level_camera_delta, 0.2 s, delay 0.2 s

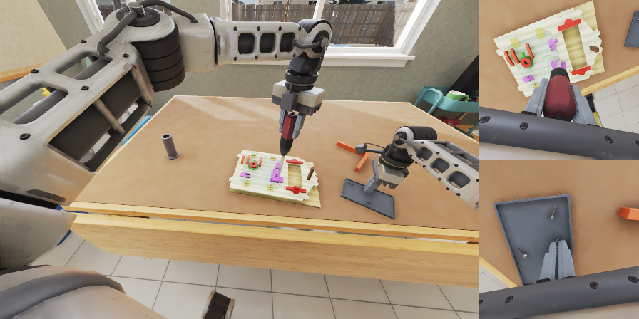R 444 441 341, 0 100 0, 46 0 89, 2. L 140 243 393, 2 100 1, 72 0 -70, 34. Base. Head 20 42. Camera 456, 0 67 74, 100 0 0

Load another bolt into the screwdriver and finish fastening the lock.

R500500500500500500498 L500505500500500500466 B500500500
